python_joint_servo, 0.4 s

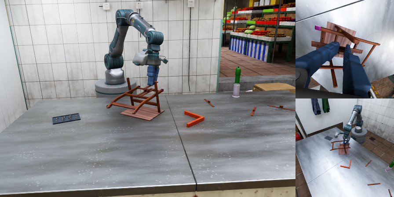R joints -28 33 80 -12 63 156, 615 261 185, 15 -12 -98, 83 -53 19, 17. Torso joints 54. Base. Camera 1906 202 534, -95 3 -32, 4 100 -3
arm.servo_j([-0.489, 0.574, 1.394, -0.201, 1.096, 2.718])
arm.gripper.move(0.017)
torso.move(0.054)
base.move(0.000, 0.000, 0.000)

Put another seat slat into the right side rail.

arm.servo_j([-0.494, 0.591, 1.441, -0.219, 1.023, 2.778])
arm.gripper.move(0.012)
